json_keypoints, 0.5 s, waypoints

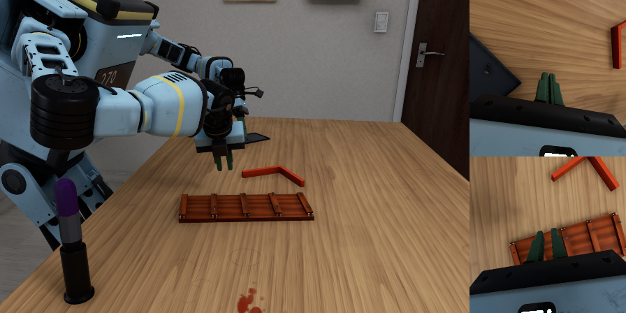R 447 -168 96, 5 48 -87, 99 10 11, 15. L 451 264 55, 25 -34 -91, -13 -94 31, 2. Base. Camera 581 -1079 431, -11 94 -32, 99 12 1
{"right": {"points": [440.7, -226.0, 200.7, 429.5, -169.8, 93.9, 464.0, -166.1, 97.9]}, "left": {"points": [420.9, 304.7, 163.6, 449.6, 254.0, 58.1, 452.4, 274.3, 51.3]}, "base": [0.0, 0.0, 0.000]}

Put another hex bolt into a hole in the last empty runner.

{"right": {"points": [427.6, -135.6, 219.1, 437.0, -78.9, 112.3, 471.0, -80.3, 120.3]}, "left": {"points": [448.1, 216.1, 167.0, 474.7, 143.2, 75.0, 464.5, 156.2, 63.9]}}
